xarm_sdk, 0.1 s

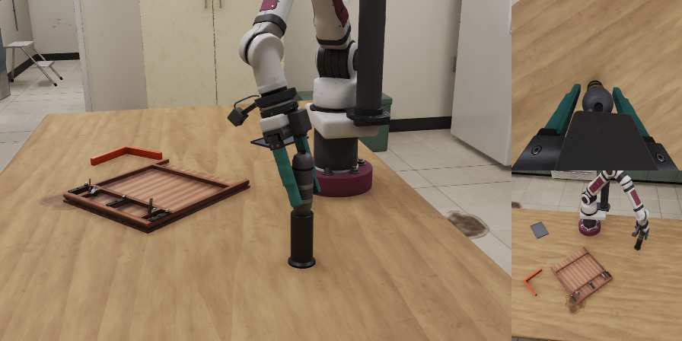R 154 367 891, -25 22 -94, 64 77 1, 56. Camera 360 1285 1254, -13 -94 -33, -99 14 -2
arm.set_servo_cartesian([154.0, 366.6, 890.5, 179.6, -19.3, 140.4])
arm.set_gripper_position(600)

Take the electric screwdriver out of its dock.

arm.set_servo_cartesian([154.0, 366.6, 891.2, 179.5, -19.3, 140.4])
arm.set_gripper_position(175)
